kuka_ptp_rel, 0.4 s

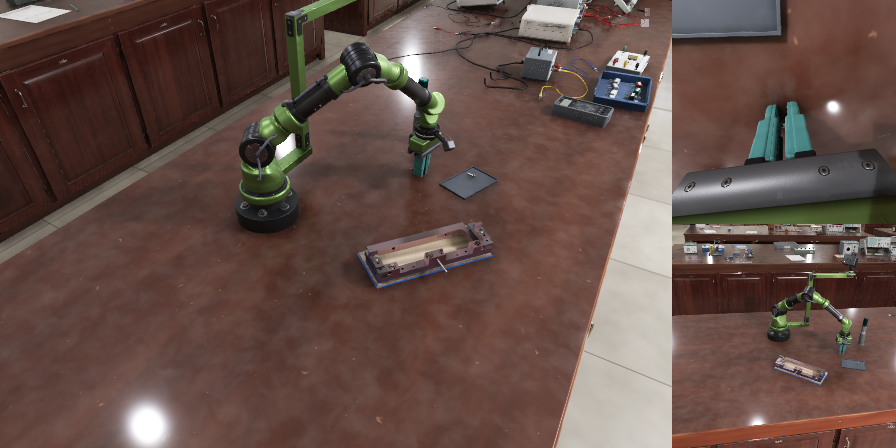R joints -31 48 32 90 -44 60 -113, 273 387 773, -5 1 -100, -19 -98 0, 11. Camera 727 -774 1572, -42 65 -63, 85 53 -2

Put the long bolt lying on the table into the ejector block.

PTP_REL {A1 0.57, A2 -3.95, A3 0.58, A4 -0.91, A5 0.04, A6 5.40, A7 -2.59}
GRIP(0.5)
